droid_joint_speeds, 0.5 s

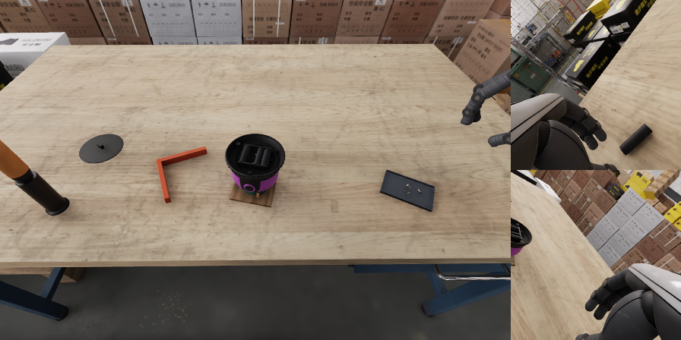R joints 25 76 13 124 85 -70 9, 478 -345 254, 19 9 -98, 89 41 21, 29, tips 15 25 124, 24 69 125, 6 69 125. L joints 39 89 -46 77 55 -56 77, 422 724 45, 0 0 -100, -30 -95 0, 30, tips 15 -24 124, 24 -69 125, 7 -69 125. Torso joints 210. Base. Head 0 50. Camera 187 0 499, 64 0 -77, 0 -100 0

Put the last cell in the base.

[0.01, 0.01, -0.01, 0.00, 0.00, 0.01, 0.00, 0.69, 0.000, 0.000, 0.000, 0.000, 0.000, 0.000, 0.000, 0.000, 0.000, 0.04, -0.08, 0.03, -0.06, -0.05, -0.05, -0.04, 0.69, 0.000, 0.000, 0.000, 0.000, 0.000, 0.000, 0.000, 0.000, 0.000, 0.000, 0.000, 0.000, 0.000, 0.00, 0.00]
